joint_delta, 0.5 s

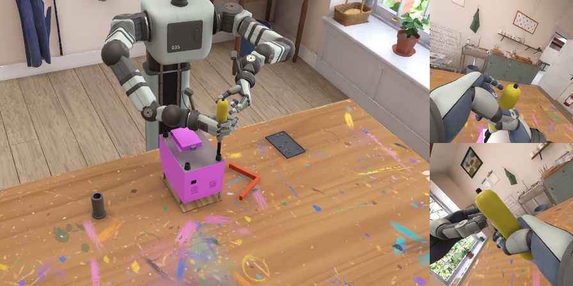R joints 105 24 35 73 -45 2 27, 661 -14 322, 2 100 3, 100 -2 0, 0, tips 11 43 99, 18 41 104, 3 37 103, -9 38 100. L joints 84 25 115 85 36 24 -14, 656 -49 379, 23 -91 -34, -97 -24 -1, 35, tips 12 -6 104, 12 -71 105, 5 -36 62, -9 -34 55. Torso joints 711. Base. Camera 1753 -579 1218, -71 32 -63, 37 93 7

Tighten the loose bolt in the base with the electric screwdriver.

R479497501488490500496501t506521487i498479488m502495497r500500500 L489605554577557459519501t500500500i500500500m500500500r500500500 T509 B500500500
